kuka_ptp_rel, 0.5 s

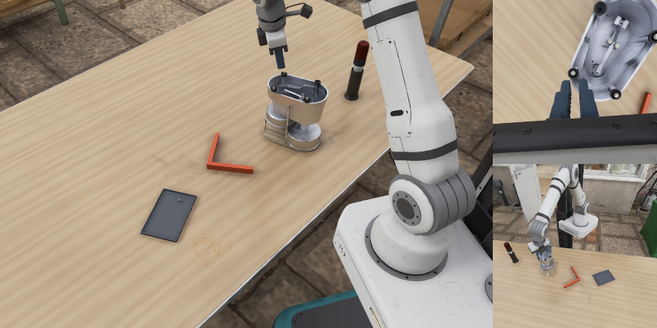R joints 77 34 90 -15 58 123, 142 -573 992, -23 -3 -97, 18 98 -7, 10. Torso joints 505. Base. Camera 508 372 1679, -19 -65 -74, -96 27 1

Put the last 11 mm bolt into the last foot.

PTP_REL {A1 -2.97, A2 -11.63, A3 20.17, A4 15.83, A5 -27.80, A6 10.15}
